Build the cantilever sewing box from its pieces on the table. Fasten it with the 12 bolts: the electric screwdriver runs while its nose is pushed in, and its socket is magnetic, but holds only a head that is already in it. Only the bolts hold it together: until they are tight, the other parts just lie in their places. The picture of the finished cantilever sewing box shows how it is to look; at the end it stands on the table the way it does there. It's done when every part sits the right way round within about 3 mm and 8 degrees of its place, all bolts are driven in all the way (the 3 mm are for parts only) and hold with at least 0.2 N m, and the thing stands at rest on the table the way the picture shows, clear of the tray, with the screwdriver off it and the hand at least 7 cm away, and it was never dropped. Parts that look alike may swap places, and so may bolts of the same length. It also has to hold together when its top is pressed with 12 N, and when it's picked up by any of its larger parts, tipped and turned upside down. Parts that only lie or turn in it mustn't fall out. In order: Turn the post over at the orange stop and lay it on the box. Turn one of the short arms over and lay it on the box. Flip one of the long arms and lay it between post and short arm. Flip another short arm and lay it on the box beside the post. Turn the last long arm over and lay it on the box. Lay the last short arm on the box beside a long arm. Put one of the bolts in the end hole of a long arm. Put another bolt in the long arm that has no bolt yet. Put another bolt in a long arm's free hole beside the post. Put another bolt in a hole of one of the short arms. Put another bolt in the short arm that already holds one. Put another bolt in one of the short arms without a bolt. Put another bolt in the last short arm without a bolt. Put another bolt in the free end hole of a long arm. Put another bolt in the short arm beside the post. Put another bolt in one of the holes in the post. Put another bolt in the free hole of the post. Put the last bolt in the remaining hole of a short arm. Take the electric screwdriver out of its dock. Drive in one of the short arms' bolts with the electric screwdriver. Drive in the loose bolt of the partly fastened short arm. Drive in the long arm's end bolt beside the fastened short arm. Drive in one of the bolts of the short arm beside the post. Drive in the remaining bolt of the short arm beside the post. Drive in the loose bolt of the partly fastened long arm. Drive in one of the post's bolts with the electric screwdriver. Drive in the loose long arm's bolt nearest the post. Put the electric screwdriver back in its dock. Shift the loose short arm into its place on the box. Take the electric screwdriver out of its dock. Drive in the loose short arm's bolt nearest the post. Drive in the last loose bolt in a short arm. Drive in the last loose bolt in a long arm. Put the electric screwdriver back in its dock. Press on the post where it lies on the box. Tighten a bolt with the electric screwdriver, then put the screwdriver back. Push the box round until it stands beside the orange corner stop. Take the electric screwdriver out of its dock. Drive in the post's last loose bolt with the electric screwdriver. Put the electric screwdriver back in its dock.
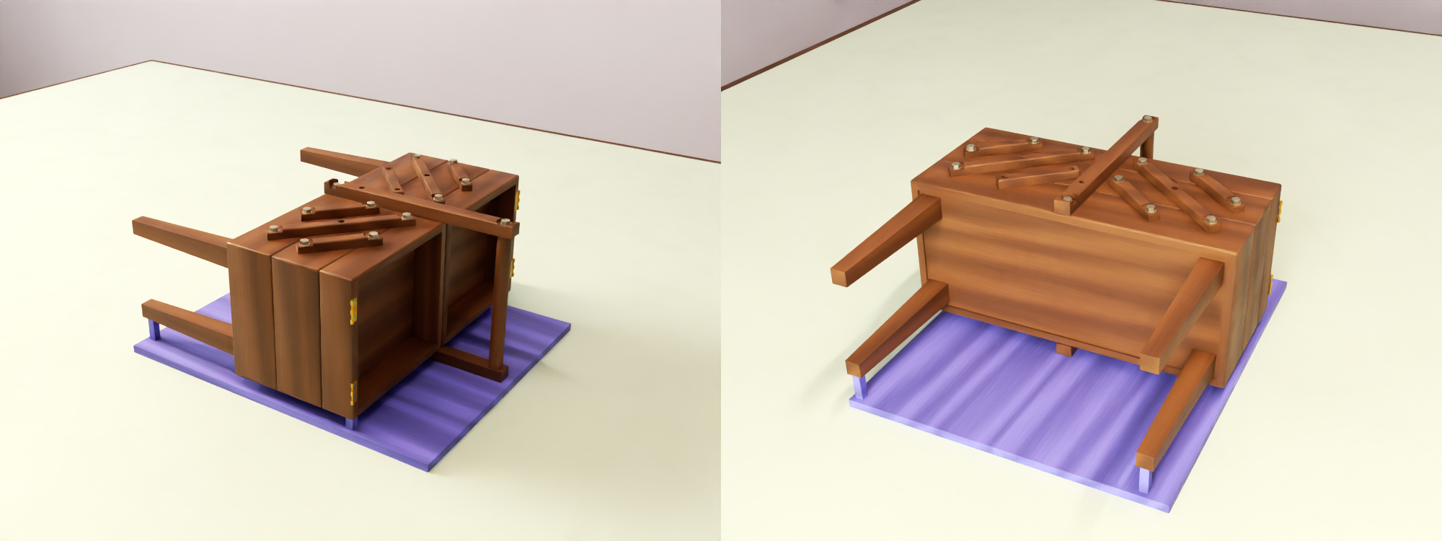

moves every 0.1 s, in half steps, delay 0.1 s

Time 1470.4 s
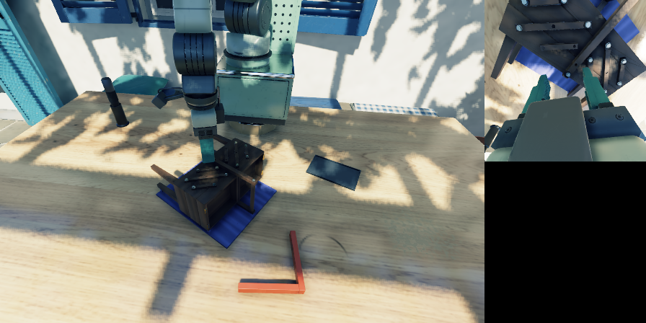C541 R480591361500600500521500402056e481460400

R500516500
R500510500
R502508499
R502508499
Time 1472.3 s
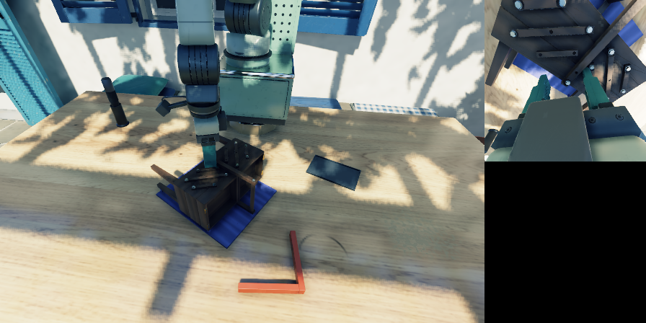C541 R481595361500600500521500402056e481463397

R502500499500500500500
hold
hold
hold
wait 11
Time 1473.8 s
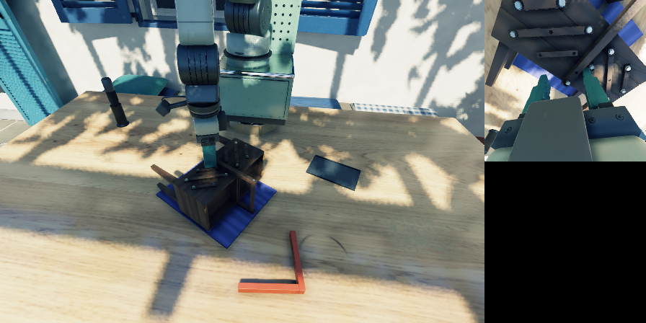C541 R481595361500600500520500402055e481463397

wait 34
R502502499
R501506502
R501508502503500501500
R501510502
hold
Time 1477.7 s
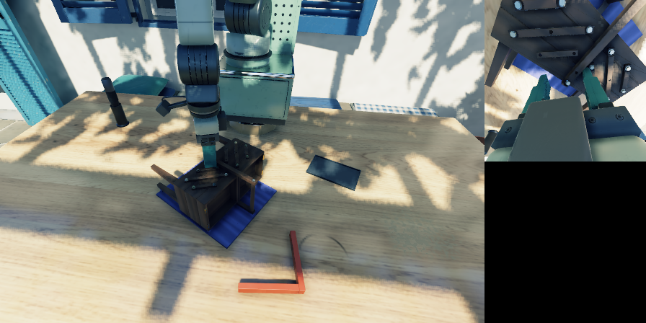C541 R481595361500600500520500402055e481463397

R501512502503500501500
R501514502
hold
hold
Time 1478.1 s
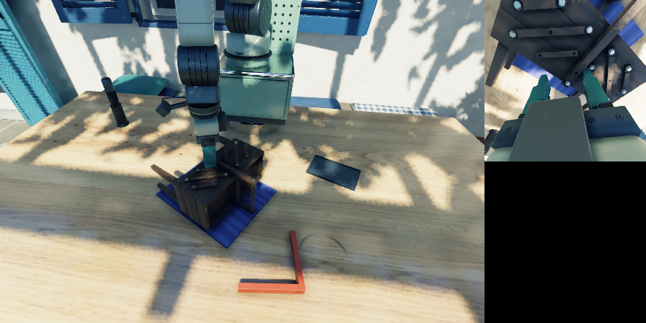C541 R481595361500600500520500402055e481463396

R501514502506500501500
hold
hold
hold
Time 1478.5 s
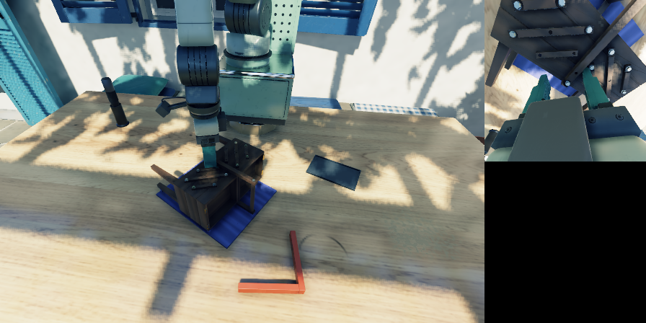C541 R481595361500600500520500402055e481463396

hold
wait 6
R501514502504498502500
hold
R501514502503496501500
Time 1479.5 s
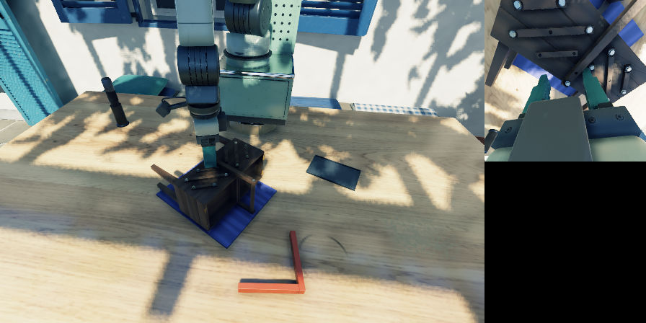C541 R481595361500600500521500402055e481463396

R502514503504494499500
R502514503506494501500
hold
hold
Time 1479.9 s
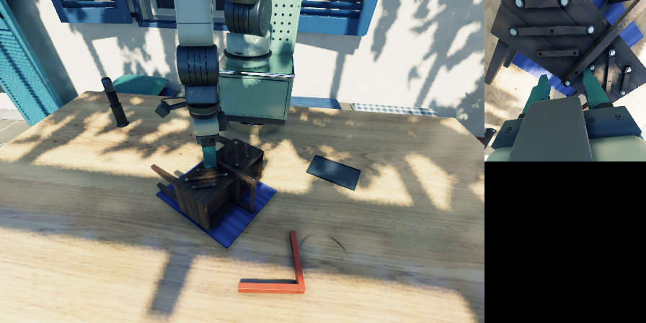C541 R481595361500600500523500403055e481463396

hold
hold
hold
hold
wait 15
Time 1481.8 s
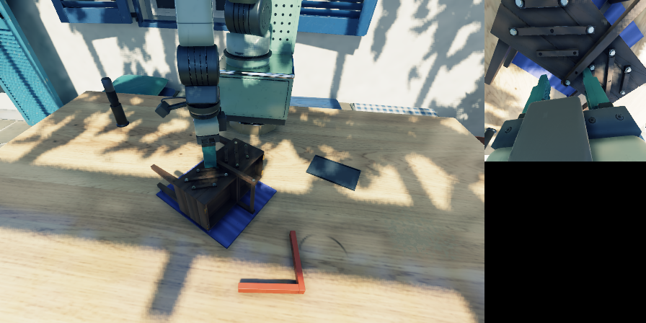C541 R481595361500600500523500403055e481463396

hold
hold
hold
hold
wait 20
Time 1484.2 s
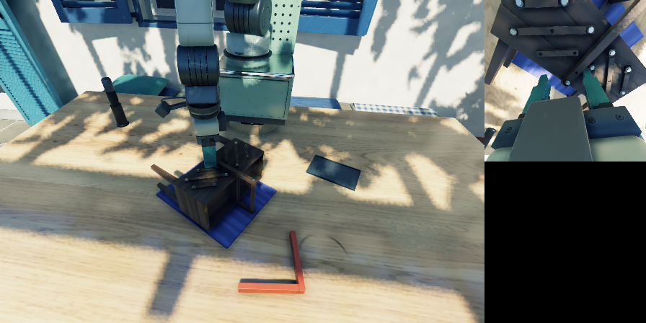C541 R481595361500600500523500403055e481463396

hold
hold
R504516502503494501500
hold
R504518502506492501500
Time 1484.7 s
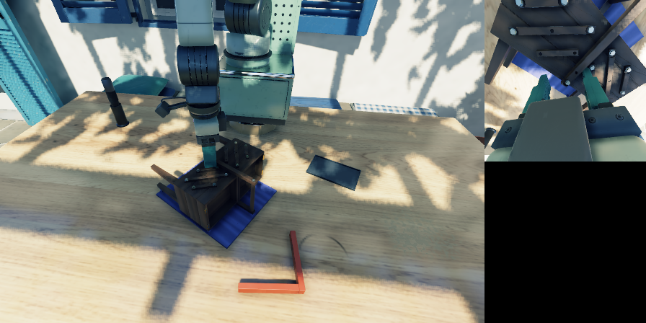C541 R481595361500600500524500403055e481463396

hold
hold
R505518504
hold
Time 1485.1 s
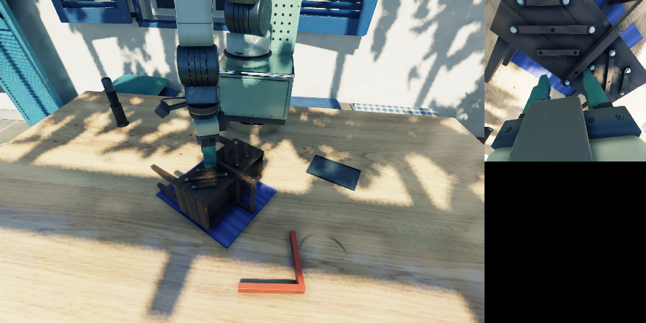C541 R481595361499600500525500403054e481463396

hold
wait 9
R505518504506494501500
R503518505506492501500
R503518505506490501500
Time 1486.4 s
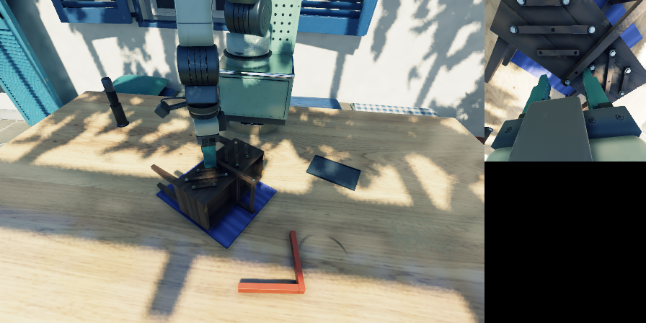C541 R481595361499600500525500403055e481463396

R503518505506490501500
hold
R506518506
hold
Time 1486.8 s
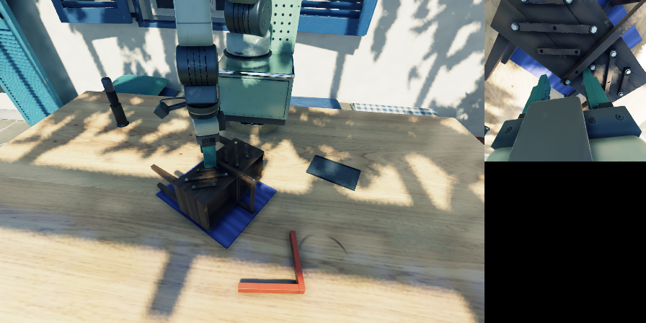C541 R480595361499600500528500404055e480463397

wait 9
R506518506506494501500
R506518506506492501500
R506518506506490501500
R504518507506490501500
R504518507506490501500
R504518507506490501500
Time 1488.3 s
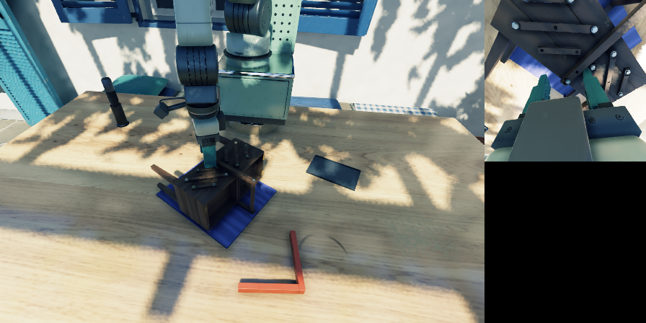C541 R480595361500600499530500405055e480463397

hold
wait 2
R506518506
hold
hold
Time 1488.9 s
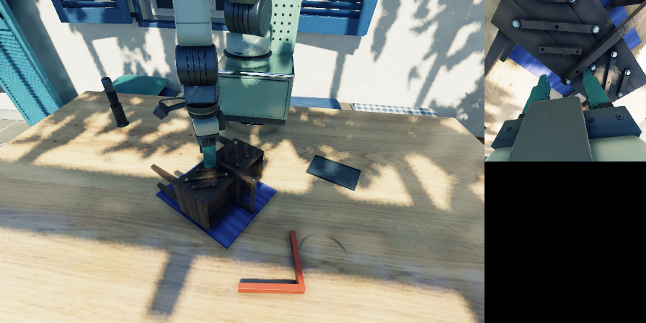C541 R480595361500600499531500405055e480463397

hold
hold
hold
hold
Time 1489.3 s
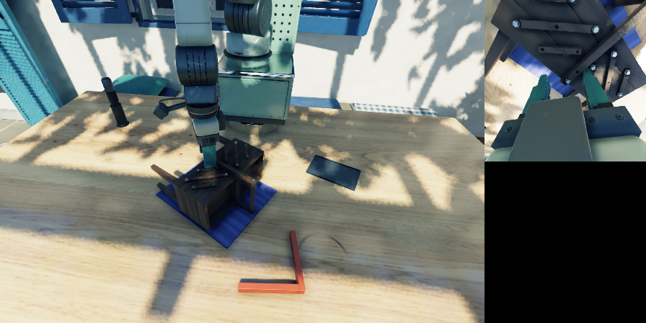C541 R480595361500600499531500405055e480463397

hold
hold
R506518506506492501500
R506520506506490501500
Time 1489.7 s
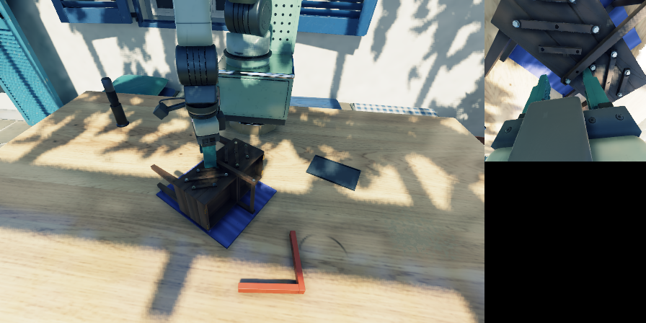C541 R480595361499600499531500405055e480463397

R506520506506488501500
hold
R506520506506490501500
hold
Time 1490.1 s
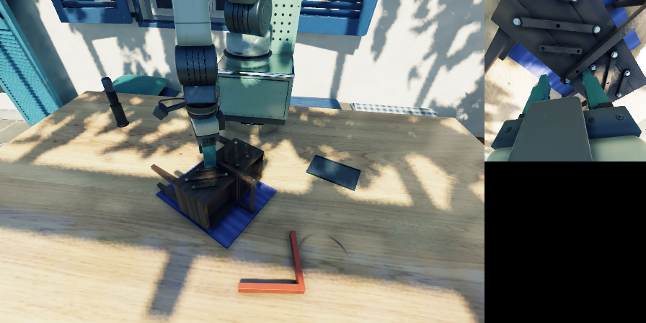C541 R480595361500600499533499406055e479463397

hold
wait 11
R507518507507490503500
R506518508507488503500
R507518507506488501500
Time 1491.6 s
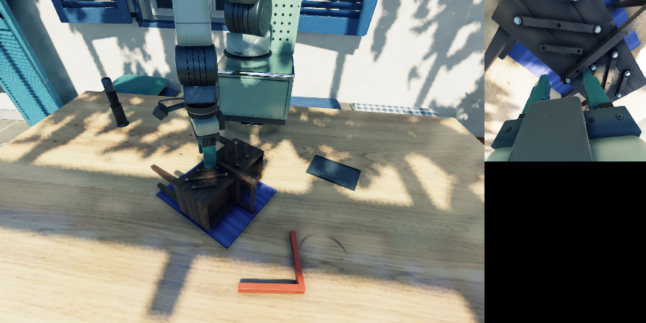C541 R480595361499600499535500406055e479463397

hold
R507518507
hold
hold
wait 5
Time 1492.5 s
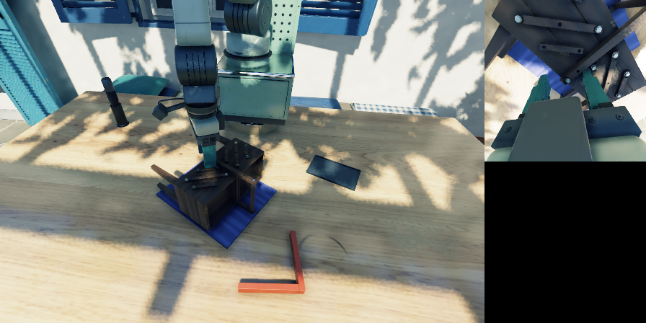C541 R480595361499600499536499407055e479463397

hold
hold
hold
hold
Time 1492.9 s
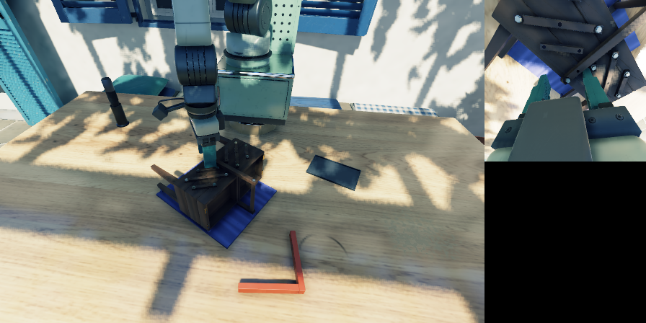C541 R480595361499600499536499407055e479463397

R507520507506490501500
R507520507506488501500
hold
R506520508507488503500
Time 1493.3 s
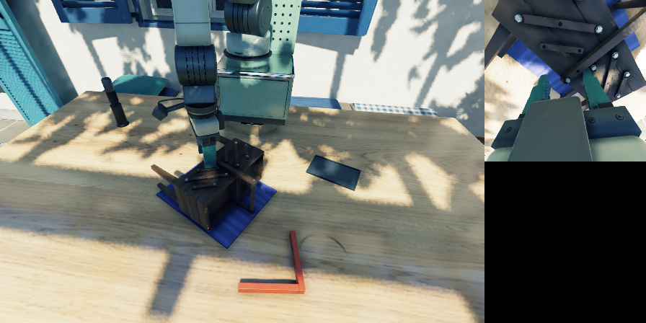C541 R479595361500600499537499407055e479463397

hold
hold
R507520507
hold
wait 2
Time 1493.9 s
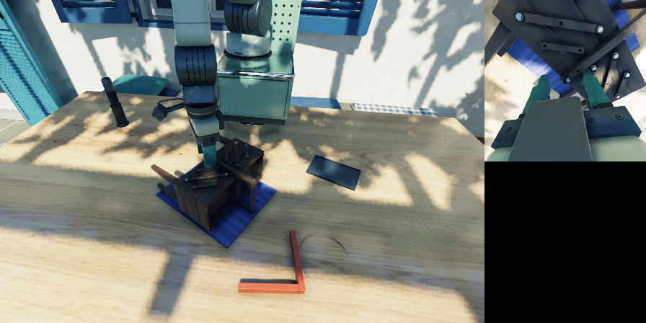C541 R479595361499600499538499408055e479463397

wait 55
R504518507
R504516507507494500500
R503514505507498500500
R504510502506500501500
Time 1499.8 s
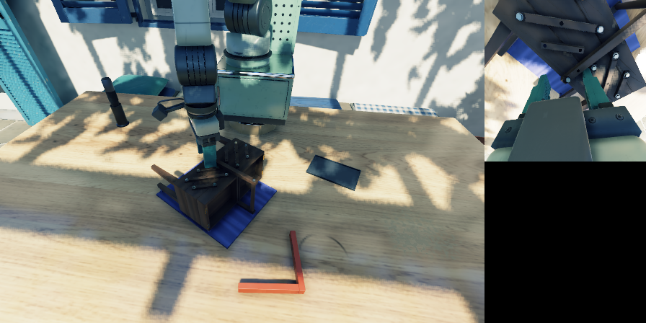C541 R479595361499600499538500408055e479463397

R503508501506500501500
R501506502506502501500
R501504502503504501500
R500502500502506499500
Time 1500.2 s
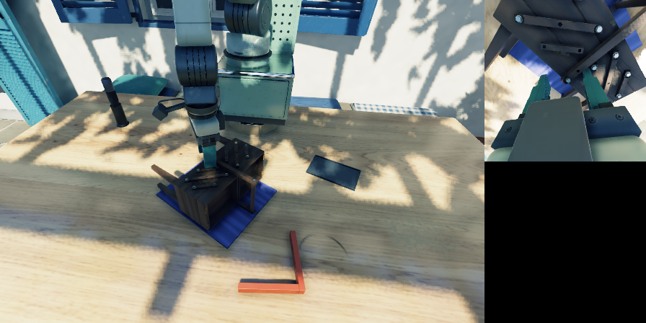C541 R480595361499600501535501406055e479463397

R502502499500510500500
R503500501500514500500
R503500501498516501500
R503498501497514499500
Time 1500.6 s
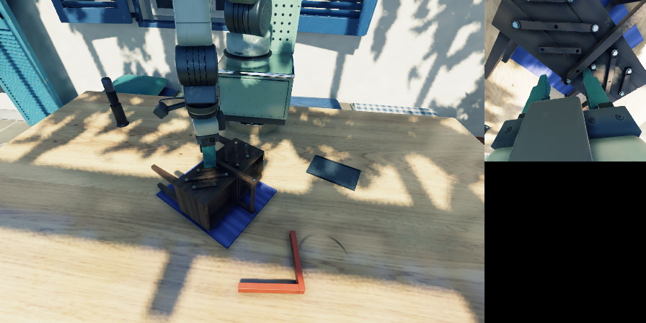C541 R480595361500600501527501404056e480463397

R501492502499510498500
R501488502500508500500
R500484500
R500482500
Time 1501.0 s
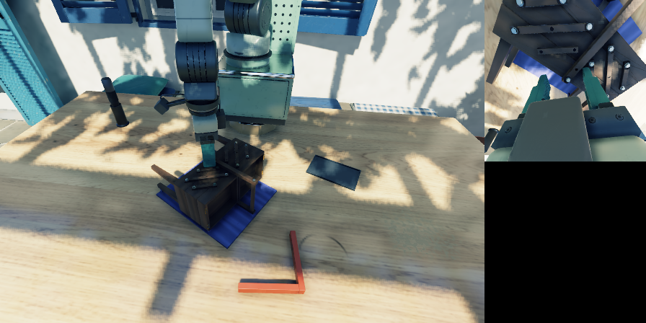C541 R481594361500600500520500402056e481462398

R498482501
R500482500
R500486500
R500490500
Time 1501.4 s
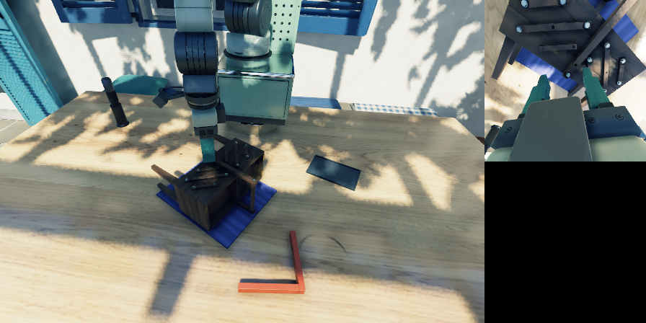C541 R480590361499600500520500402056e481460400

hold
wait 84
R500500500500500500504
R502500499500506500500
R503500498500514500505
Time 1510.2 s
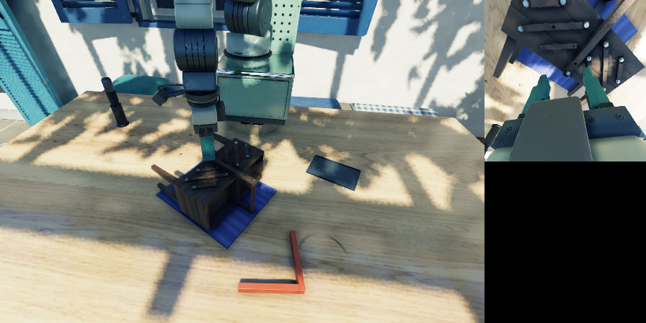C541 R480589361499600500520500402056e481459401

R505500497500526500500
R508500497500540500503
R509498496500548500500
R509498496500552500504
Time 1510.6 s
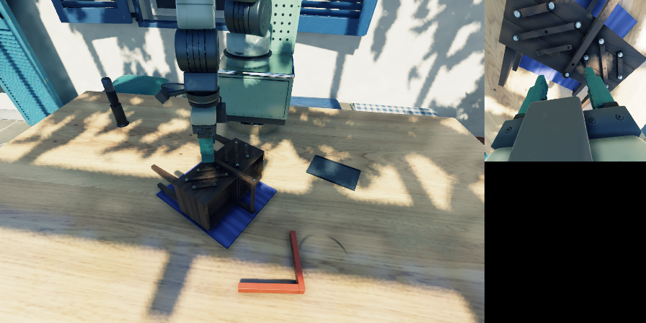C541 R481589361499600500503500400064e483459401

R509500496500552500500
R511500495500554500504
R511500495500554500500
R509500496500552500503e529500493
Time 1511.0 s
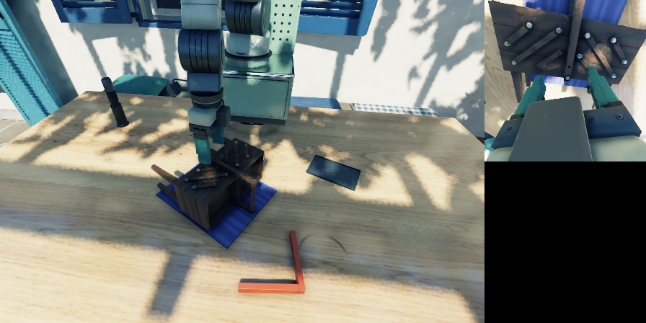C541 R483589360500600500466500406072e488459399

R509500496500552500500
R509498496500552500504
R509498496500552500500
R509500496499552498504
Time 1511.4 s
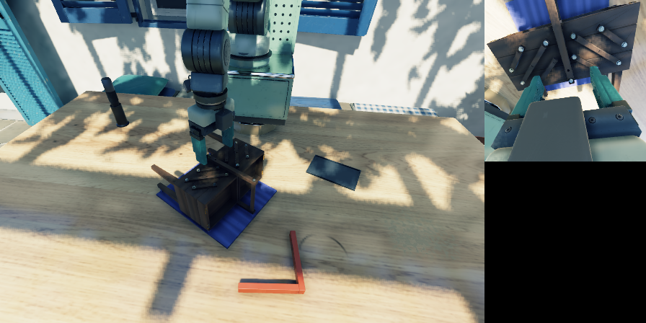C541 R485589359500600500433500426079e494459398

R511500495500552500500
R509500496500552500503
R511500495500554500500
R509500496500554500503
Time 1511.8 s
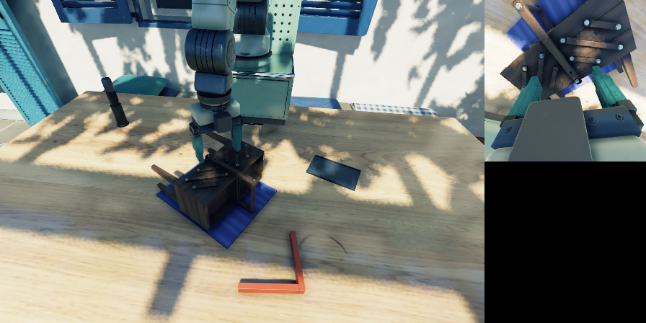C541 R488589358500600500410500456086e498459397

R509500496500546500500
R507502496500536500500
R503504498500524500500
R502504499500512500500
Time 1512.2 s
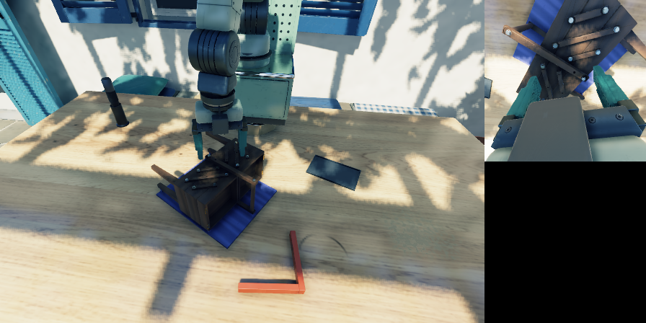C541 R489589357500600500401500488089e502459396

hold
hold
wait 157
R500502500
R500504500
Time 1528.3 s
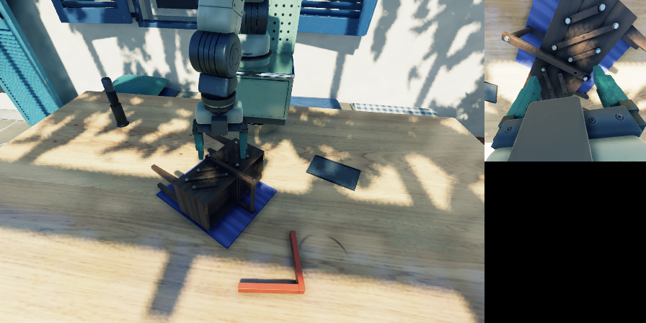C541 R490589357500600500400500493089e503460396

R500508500
R498510501499500503500
R498512501
R500514500501500502500
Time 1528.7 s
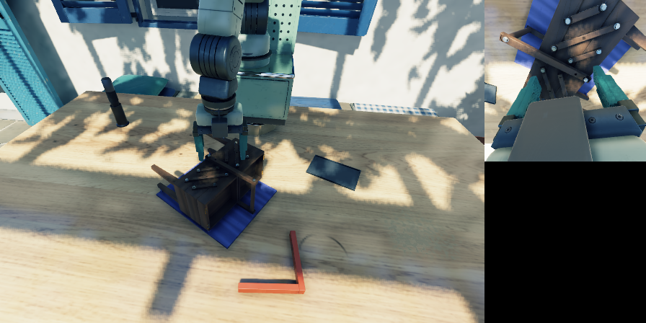C541 R489591357499600500400499493089e503460395

R500512500
R500510500
R500510500
R501508502
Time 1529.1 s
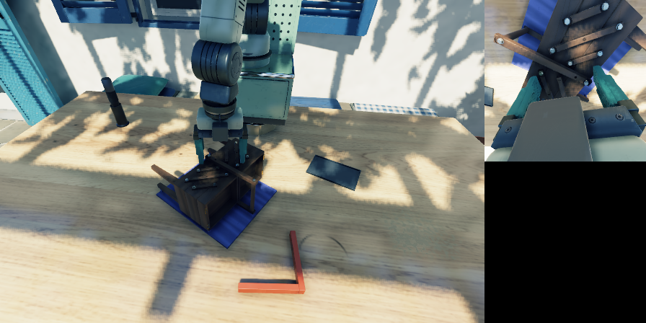C541 R489593357499600500400499493089e503462393

R500506500
R500504500
R499504498
hold
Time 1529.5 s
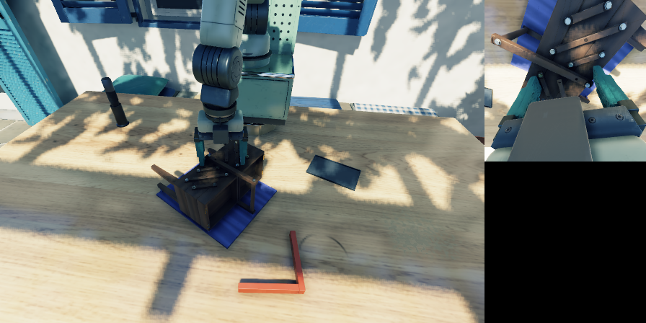C541 R489595357499600500400499493089e503463392

hold
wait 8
R500502500
R500502500499500503500
R500504500
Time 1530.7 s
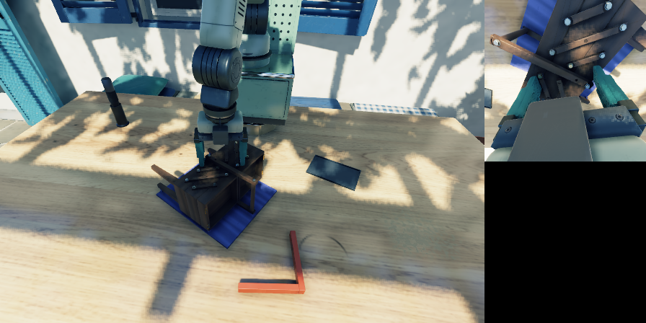C541 R489595357499600500400499493089e503463391

hold
R500506500501500502500
R500506500501500504500
R500508500
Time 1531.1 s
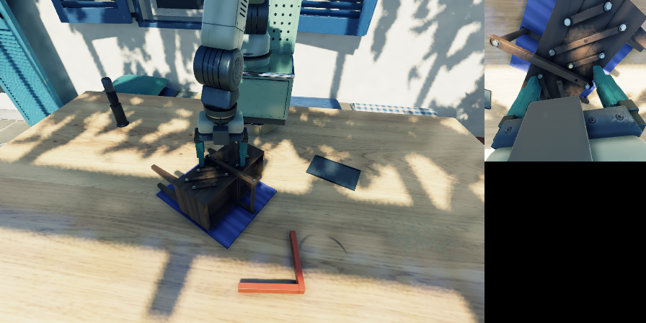C541 R489595357497600500400498493089e504463391

hold
hold
hold
hold
hold
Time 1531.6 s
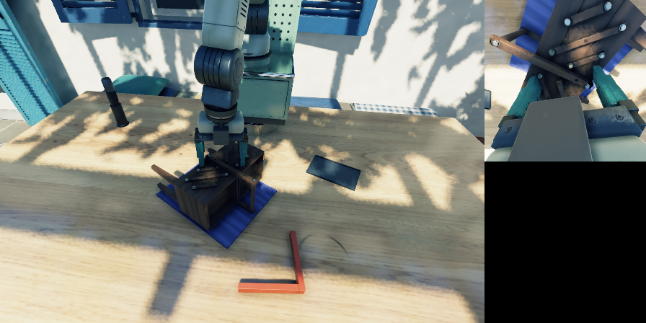C541 R489595357497600500400497493089e504463391

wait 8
R498510501
R498512501499500506500
R498514501
R498516501
R498518501500500507500
hold
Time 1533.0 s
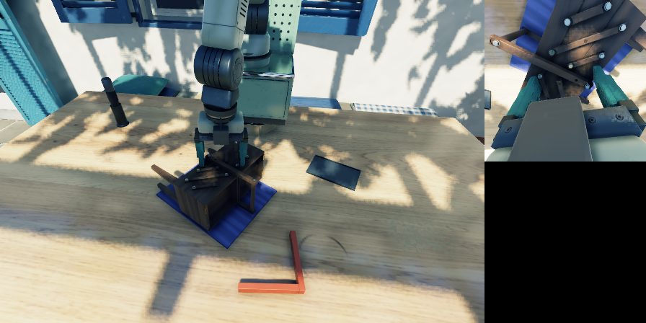C541 R489595357498600500400498493089e503463391

R498520501
hold
hold
hold
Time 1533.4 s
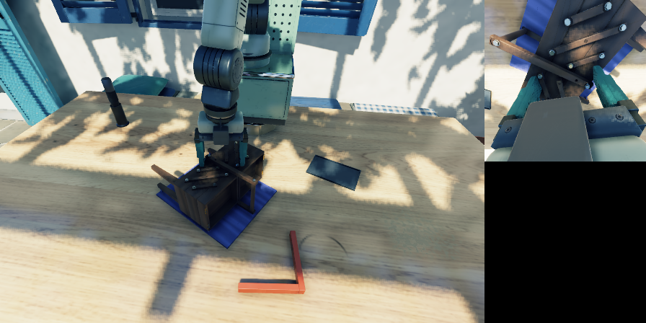C541 R489595357498600500400498493089e503463391

hold
hold
hold
hold
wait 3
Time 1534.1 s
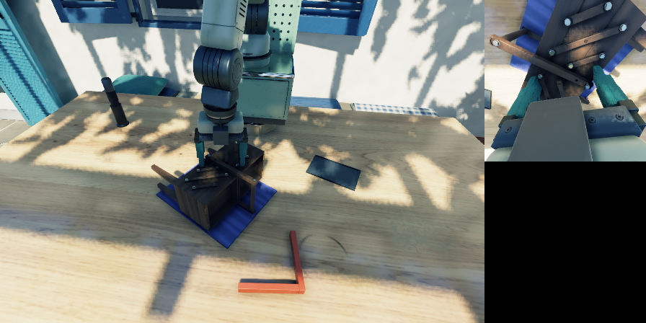C541 R489595357498600500400498493089e503463391

hold
R498518501501500509484
hold
hold
R497518502498500508500
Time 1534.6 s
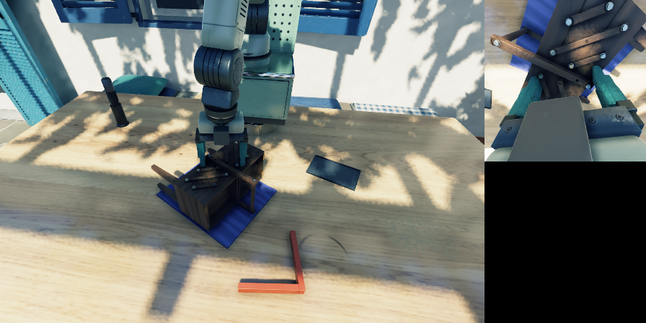C541 R490595357498600500400498492083e504463391

hold
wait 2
R493518504501502509505
hold
hold
